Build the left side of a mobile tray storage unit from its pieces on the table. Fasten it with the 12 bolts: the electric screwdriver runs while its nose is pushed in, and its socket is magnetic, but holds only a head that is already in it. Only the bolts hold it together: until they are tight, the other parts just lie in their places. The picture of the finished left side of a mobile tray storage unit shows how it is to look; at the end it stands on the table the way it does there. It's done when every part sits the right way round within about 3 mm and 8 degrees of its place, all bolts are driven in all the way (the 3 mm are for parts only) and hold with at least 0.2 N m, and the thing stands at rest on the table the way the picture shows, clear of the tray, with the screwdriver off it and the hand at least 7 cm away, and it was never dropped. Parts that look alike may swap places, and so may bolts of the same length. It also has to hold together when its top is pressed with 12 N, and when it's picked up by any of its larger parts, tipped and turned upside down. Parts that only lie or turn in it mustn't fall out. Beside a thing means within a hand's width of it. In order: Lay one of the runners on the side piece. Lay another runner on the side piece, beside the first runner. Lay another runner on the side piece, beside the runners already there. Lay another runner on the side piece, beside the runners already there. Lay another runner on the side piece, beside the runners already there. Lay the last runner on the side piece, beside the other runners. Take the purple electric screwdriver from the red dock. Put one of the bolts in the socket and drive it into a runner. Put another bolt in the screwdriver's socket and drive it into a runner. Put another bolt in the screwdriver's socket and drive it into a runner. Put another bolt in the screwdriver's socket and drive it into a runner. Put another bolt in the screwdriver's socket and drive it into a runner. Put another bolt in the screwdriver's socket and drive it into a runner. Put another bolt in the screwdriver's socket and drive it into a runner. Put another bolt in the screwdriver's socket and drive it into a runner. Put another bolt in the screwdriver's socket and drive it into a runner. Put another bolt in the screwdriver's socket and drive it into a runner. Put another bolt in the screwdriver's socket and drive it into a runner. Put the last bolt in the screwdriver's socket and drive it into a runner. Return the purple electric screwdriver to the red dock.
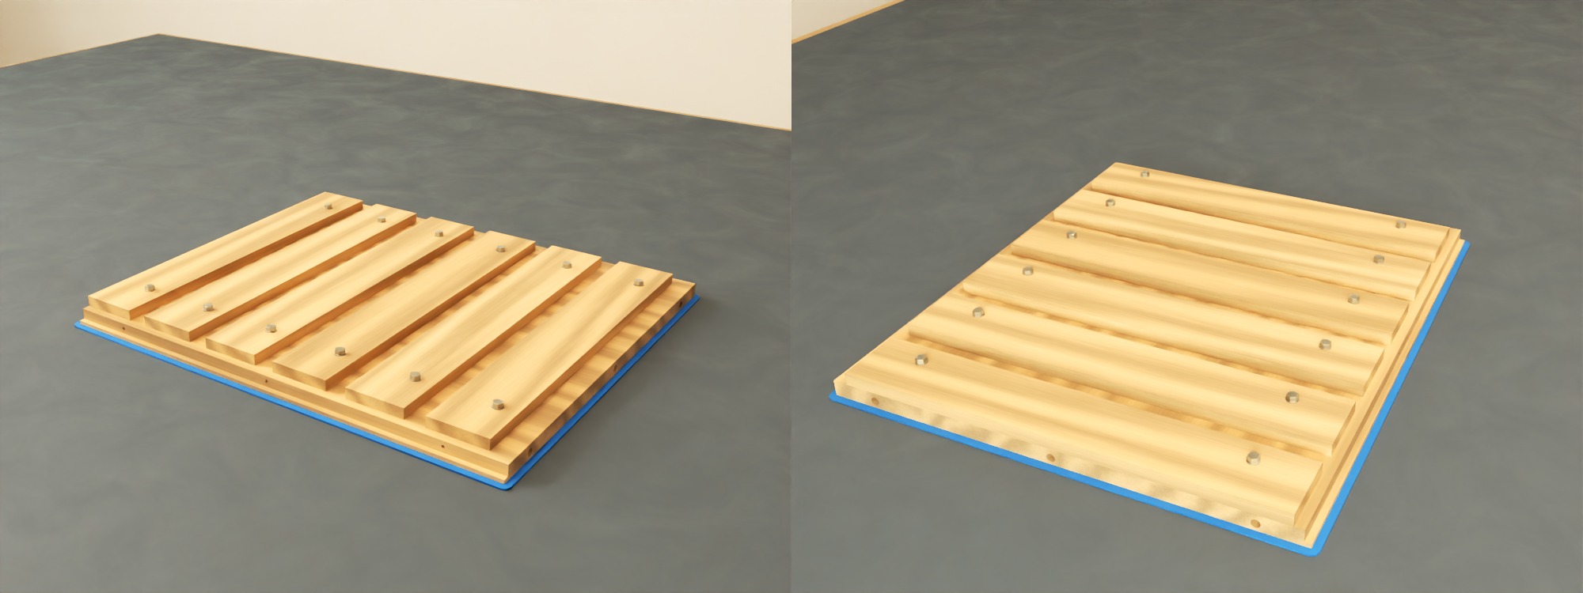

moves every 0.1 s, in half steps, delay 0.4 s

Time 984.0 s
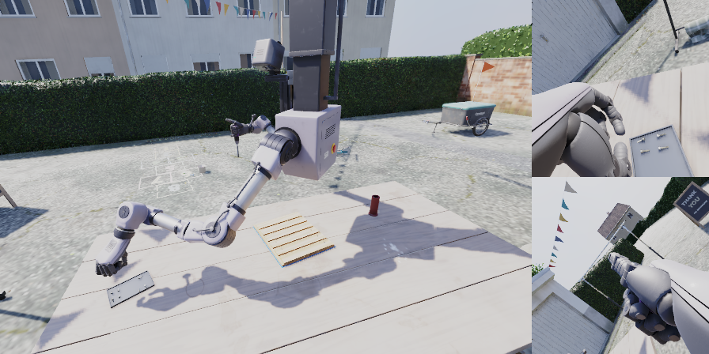C524 R442584611476497403403494524000t565595580i521535564m505532559r489530556l473540569e540625612 L357659408500600500558500582001t515465608i522442609m505457574r489460566l473462560e452623412

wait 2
R500506500 L500508500
R500522500e500522500 L500522500e500522500
R500540500e500542500 L500540500e500542500
R500550500e498556501 L500552500e499556498
R500548500e498554501 L500550500e499554498
R500546502e498552501 L500546502e499552498
R500534500e498540501 L500534502e499540498
R500516500 L500516500
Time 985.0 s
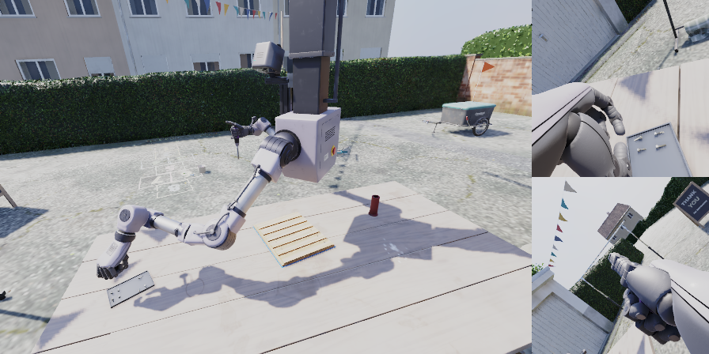C524 R442591611476497403403494524000t565595580i521535564m505532559r489530556l473540569e540632612 L357666408500600500558500582001t515465608i522442609m505457574r489460566l473462560e452629412

hold
hold
hold
hold
hold
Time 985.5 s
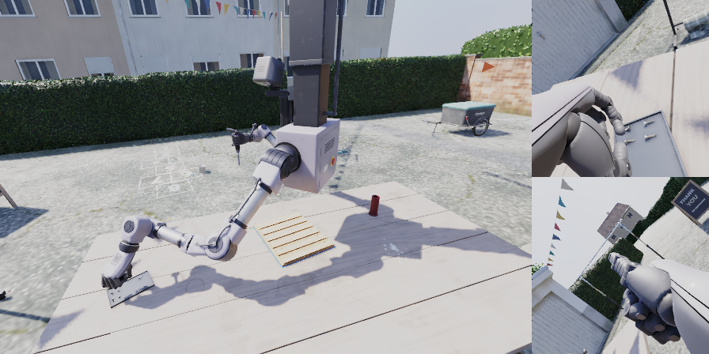C524 R442598611476497403403494524000t565595580i521535564m505532559r489530556l473540569e540640612 L357673408500600500558500582001t515465608i522442609m505457574r489460566l473462560e452637411

hold
L500500498
L508500492500498500500
L514500485
L519500480500496500500
L517500480
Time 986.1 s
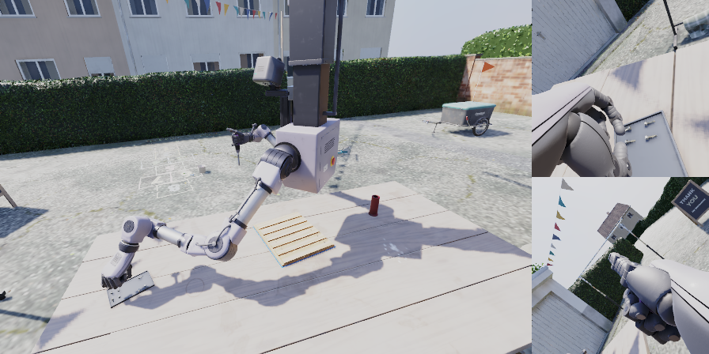C524 R442598611476497403403494524000t565595580i521535564m505532559r489530556l473540569e540640612 L357673408500600500558500582001t515465608i522442609m505457574r489460566l473462560e452637411

L517500481500496500500
L512500484
L506500491
hold
hold
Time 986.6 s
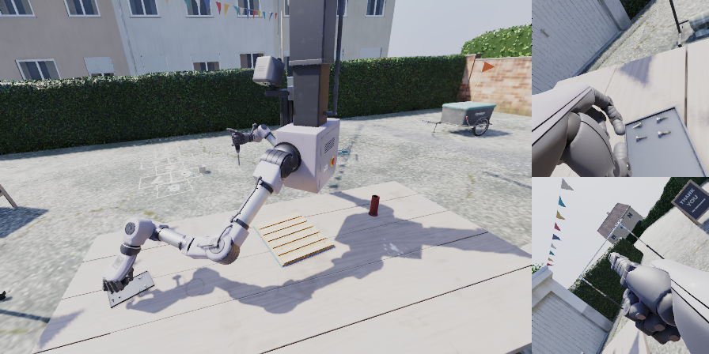C524 R442598611476497403403494524000t565595580i521535564m505532559r489530556l473540569e540640612 L362673403500600500555500583001t515465608i522442609m505457574r489460566l473462560e456633404

hold
hold
hold
hold
hold
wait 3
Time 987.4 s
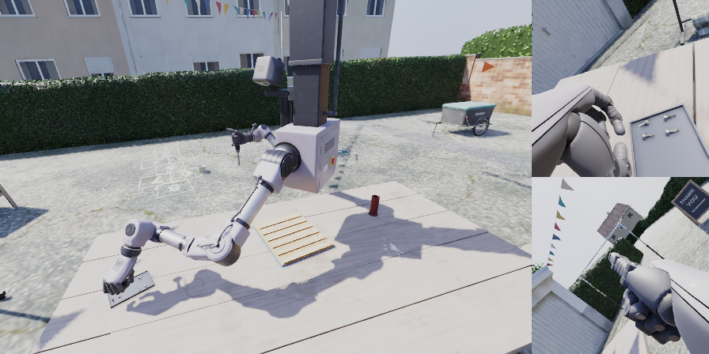C524 R442598611476497403403494524000t565595580i521535564m505532559r489530556l473540569e540640612 L362673402500600500555500583001t515465608i522442609m505457574r489460566l473462560e456632402

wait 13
L494506501
L488514499
L483524502
L481528502
L481530503
L483528504500498500500
L489522503
L496512501
hold
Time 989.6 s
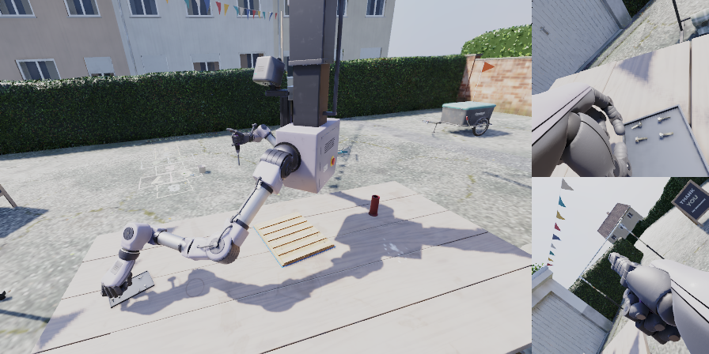C524 R442598611476497403403494524000t565595580i521535564m505532559r489530556l473540569e540640612 L358679402500600500555500584001t515465608i522442609m505457574r489460566l473462560e454637410

hold
hold
L498500501
hold
hold
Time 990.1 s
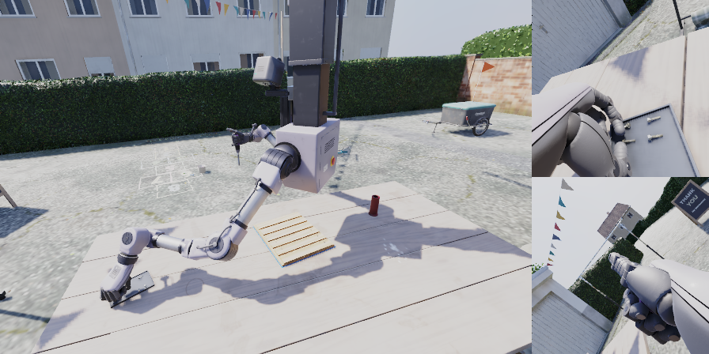C524 R442598611476497403403494524000t565595580i521535564m505532559r489530556l473540569e540640612 L357682402500600500554500584001t515465608i522442609m505457574r489460566l473462560e453639413

hold
L502502500
L502504500
L500506500
L498506500
L500506500
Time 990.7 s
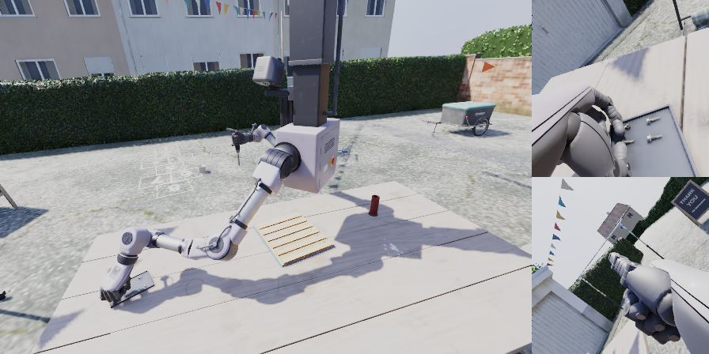C524 R442598611476497403403494524000t565595580i521535564m505532559r489530556l473540569e540640612 L357682403500600500554500584001t515465608i522442609m505457574r489460566l473462560e452639413

L500504500
L500506500
L500506500
L500506500
L500504502500498500500
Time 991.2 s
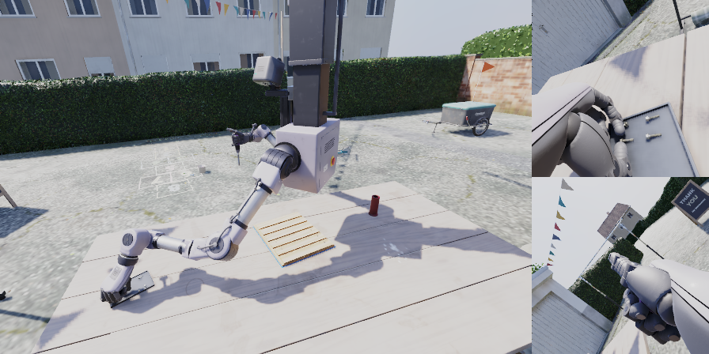C524 R442598611476497403403494524000t565595580i521535564m505532559r489530556l473540569e540640612 L357684402500600500554500584001t515465608i522442609m505457574r489460566l473462560e453639414

L500502502500500500500
Li500499501
hold
hold
Li500499501
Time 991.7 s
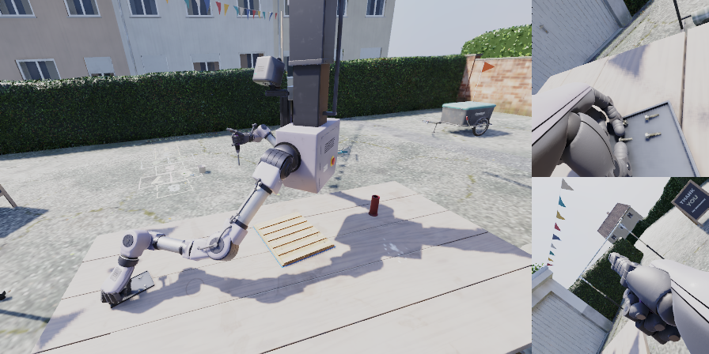C524 R442598611476497403403494524000t565595580i521535564m505532559r489530556l473540569e540640612 L357685402500600500554500584001t515465608i522442609m505457574r489460566l473462560e453640414

hold
L503502503500494500500i500499501
L508504510500480500500
L510504517500466500500i500499501
L507502520500458500500
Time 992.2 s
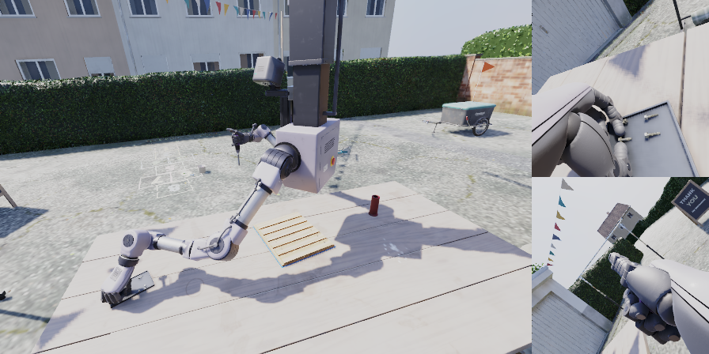C524 R442598611476497403403494524000t565595580i521535564m505532559r489530556l473540569e540640612 L357685402500600500554500584001t515465608i522442609m505457574r489460566l473462560e453640414

L505502522500456500500i500500501
L503502521500458498500
L502504517500464498500
L501504515500474500500
L500500510498480500500
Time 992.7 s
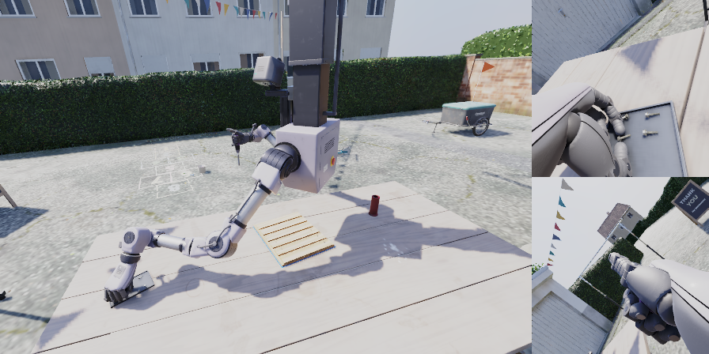C524 R442598611476497403403494524000t565595580i521535564m505532559r489530556l473540569e540640612 L358685405499600500532500595001t515465608i522441610m505457574r489460566l473462560e448642424

L499494504500482498500
L496484499500484498500
L493472496500484500500i500500499
L500468500500484500500
L517468514500484500500
